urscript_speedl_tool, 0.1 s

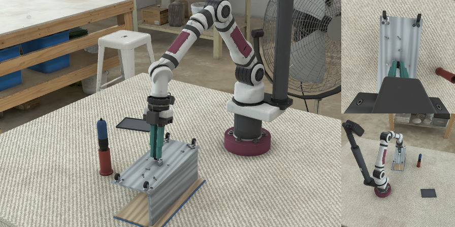R -68 727 1334, -9 98 -20, -87 2 50, 9. Camera 887, -1 41 91, 100 3 0

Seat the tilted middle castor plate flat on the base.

speedl(in_tool([0.000, 0.000, 0.000, 0.00, 0.00, 0.00]), a=5)
rq_move(255)
